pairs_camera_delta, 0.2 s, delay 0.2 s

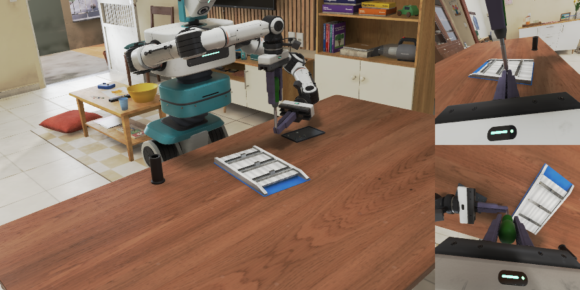R 205 -164 1685, 8 92 38, -61 35 -71, 35. L 222 -57 1741, -59 55 -60, -78 -19 59, 2. Base. Camera 722, -7 -92 -39

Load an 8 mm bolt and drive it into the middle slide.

R: position x=+0 y=+0 z=+2 grip=-35 | L: position x=-1 y=-2 z=+0 rotation rx=-0.2 ry=+0.1 rz=+0.2 grip=-2 | base forward=+0 left=+0 turn_left=+0.0
